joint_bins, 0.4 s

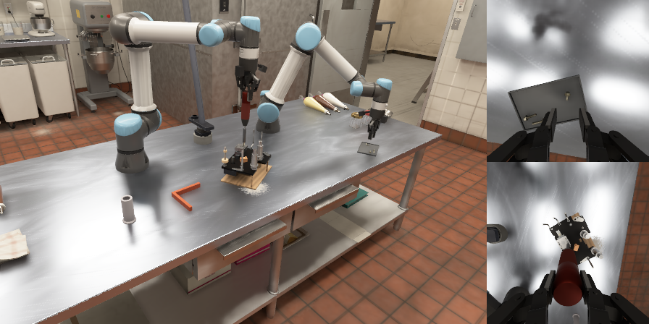R joints 36 0 88 88 90 -55, 382 -24 363, 0 -1 -100, 100 1 0, 37. L joints -45 22 106 128 90 -33, 559 724 74, -1 -1 -100, -21 98 0, 34. Camera 1461 -911 775, -68 56 -46, 62 79 4

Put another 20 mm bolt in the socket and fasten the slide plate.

128 129 130 131 128 128 1 128 128 128 128 128 128 102
